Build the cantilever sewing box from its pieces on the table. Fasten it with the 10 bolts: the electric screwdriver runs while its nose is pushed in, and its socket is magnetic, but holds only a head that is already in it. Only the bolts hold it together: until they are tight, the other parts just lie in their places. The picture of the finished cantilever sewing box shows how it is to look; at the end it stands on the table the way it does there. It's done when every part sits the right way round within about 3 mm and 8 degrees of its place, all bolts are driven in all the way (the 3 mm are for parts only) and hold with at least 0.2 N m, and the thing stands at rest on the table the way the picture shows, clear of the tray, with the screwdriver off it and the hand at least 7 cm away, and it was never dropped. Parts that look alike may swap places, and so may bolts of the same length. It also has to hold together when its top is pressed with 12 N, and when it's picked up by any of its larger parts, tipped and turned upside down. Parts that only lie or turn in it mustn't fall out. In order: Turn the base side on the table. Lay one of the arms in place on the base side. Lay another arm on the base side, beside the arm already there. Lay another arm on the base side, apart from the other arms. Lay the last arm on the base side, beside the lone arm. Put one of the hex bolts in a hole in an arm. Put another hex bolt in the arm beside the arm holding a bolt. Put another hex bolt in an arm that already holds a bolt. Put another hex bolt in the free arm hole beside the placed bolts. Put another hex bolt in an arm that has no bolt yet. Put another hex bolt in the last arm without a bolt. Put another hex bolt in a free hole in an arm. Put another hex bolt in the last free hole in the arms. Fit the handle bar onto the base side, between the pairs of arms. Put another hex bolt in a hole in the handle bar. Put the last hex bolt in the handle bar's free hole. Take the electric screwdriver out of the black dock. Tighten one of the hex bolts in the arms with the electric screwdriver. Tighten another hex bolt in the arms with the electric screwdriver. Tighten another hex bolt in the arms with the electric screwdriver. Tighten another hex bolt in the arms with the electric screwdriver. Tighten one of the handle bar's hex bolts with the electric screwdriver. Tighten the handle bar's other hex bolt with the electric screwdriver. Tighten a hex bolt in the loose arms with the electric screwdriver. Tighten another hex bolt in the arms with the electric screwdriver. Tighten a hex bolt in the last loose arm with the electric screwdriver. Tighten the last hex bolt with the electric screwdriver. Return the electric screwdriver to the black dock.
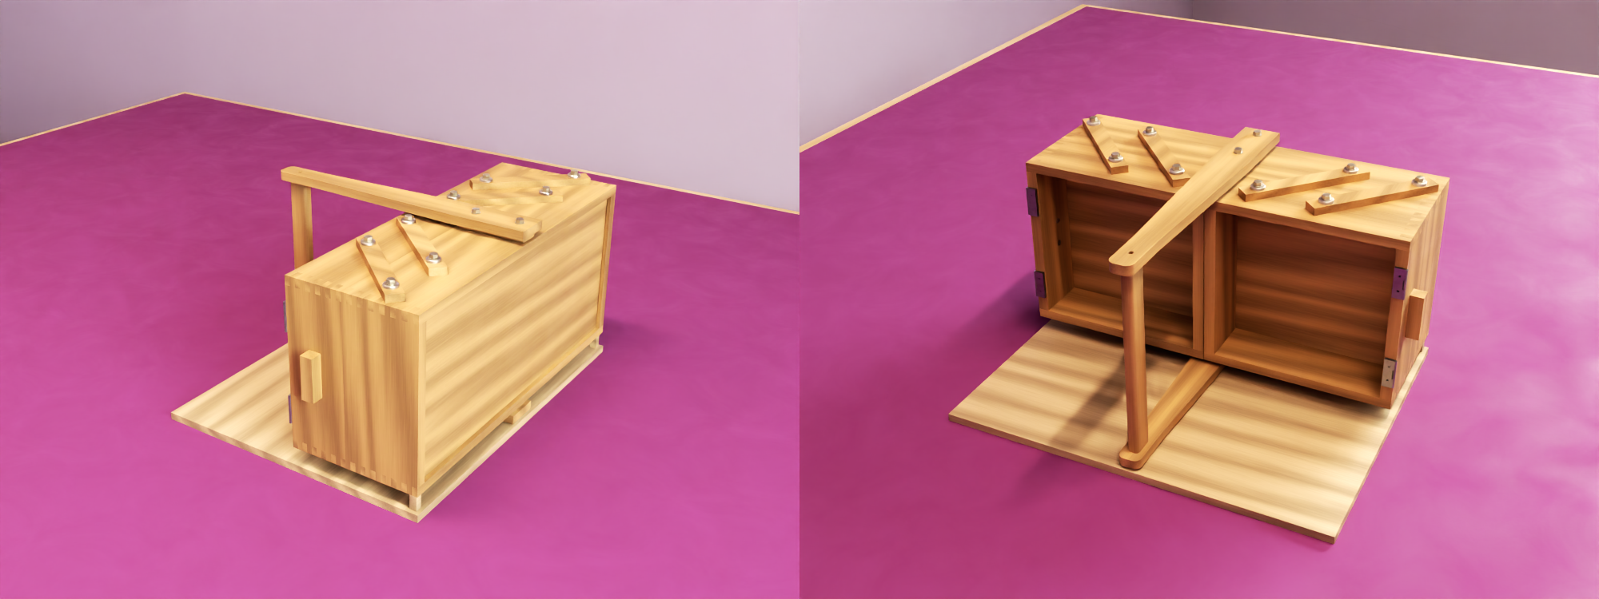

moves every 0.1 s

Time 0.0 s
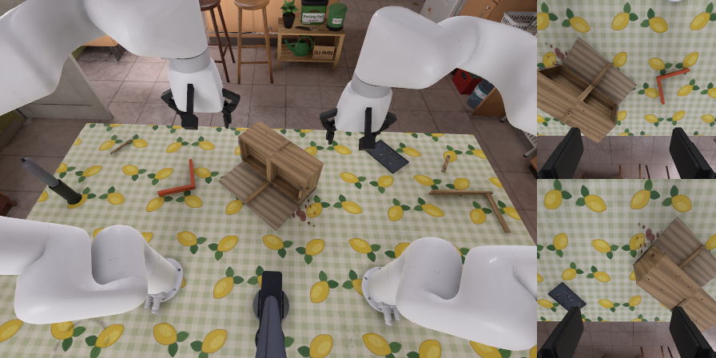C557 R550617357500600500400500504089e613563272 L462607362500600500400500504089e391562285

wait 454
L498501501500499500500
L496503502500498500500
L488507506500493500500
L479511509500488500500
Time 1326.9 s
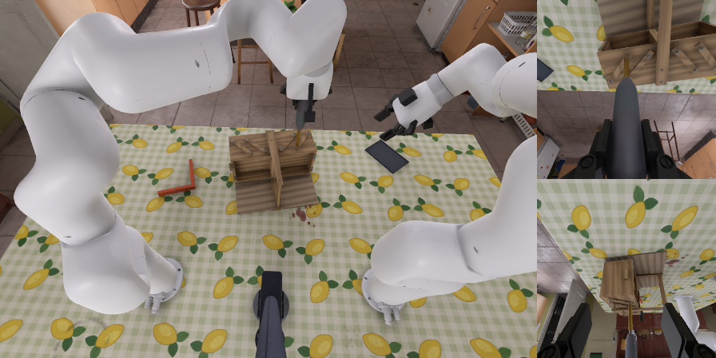C557 R586637388443582502496500400075e587557290 L523613388501594533400500502031e438560303

L499508500
hold
hold
L499507499
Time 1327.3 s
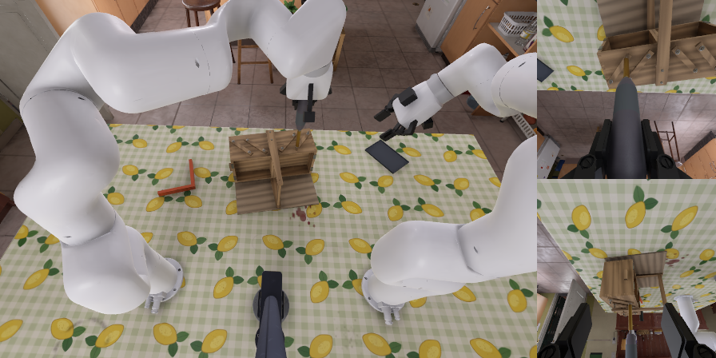C557 R586637388443582502496500400075e587557290 L523613388501594533400500502031e438560303

hold
hold
hold
hold
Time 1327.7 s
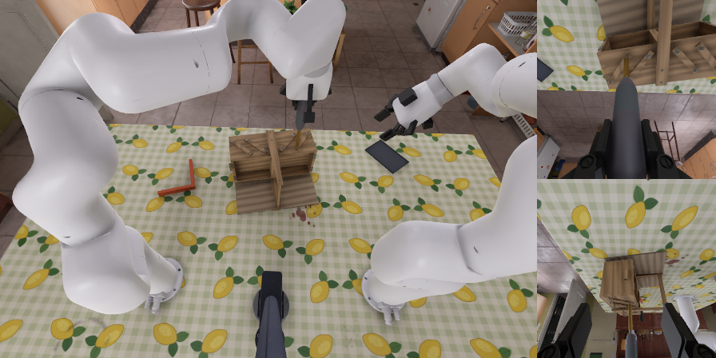C557 R586637388443582502496500400075e587557290 L523613388501594533400500502031e437560303

hold
L499507499
hold
L499508499
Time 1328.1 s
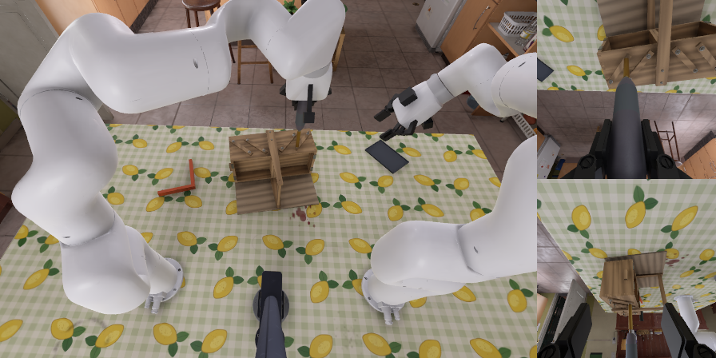C557 R586637388443582502496500400075e587557290 L523613388501594533400501502031e437560303

hold
hold
hold
hold
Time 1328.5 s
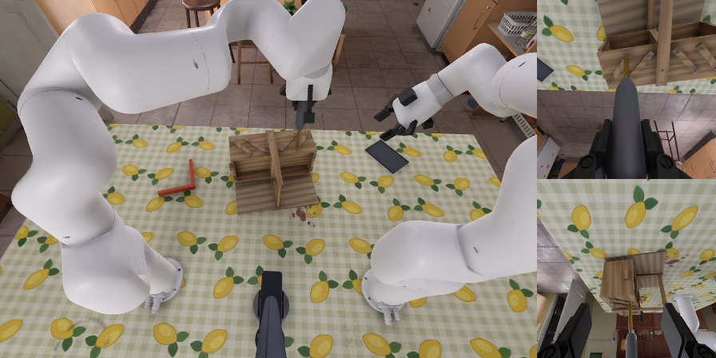C557 R586637388443582502496500400075e587557290 L523613388501594533400501502031e437560303

L499507499
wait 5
L500502499
L501496500
L501489501
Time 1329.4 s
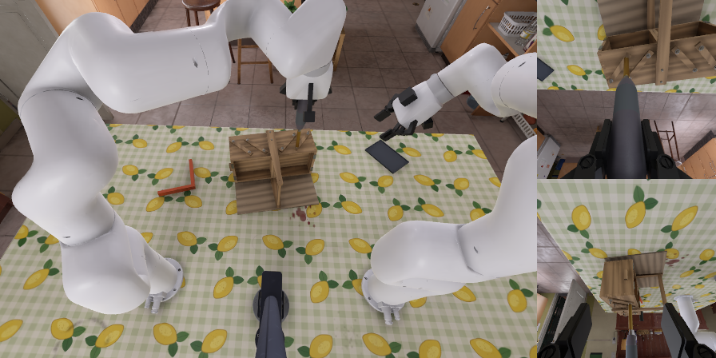C557 R586637388443582502496500400075e587557290 L523612388501594533400500502031e438560303

L500482501
L500477502
L501482504
L499489510
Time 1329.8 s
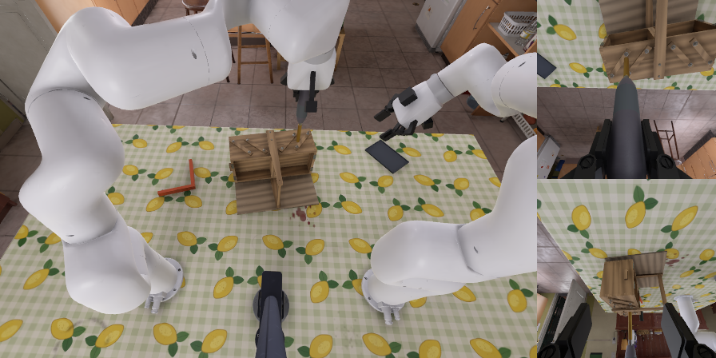C557 R586637388443582502496500400075e587557290 L523606389501595532400500502031e439560304

L497492516
L496494521
L497500522
L498500520
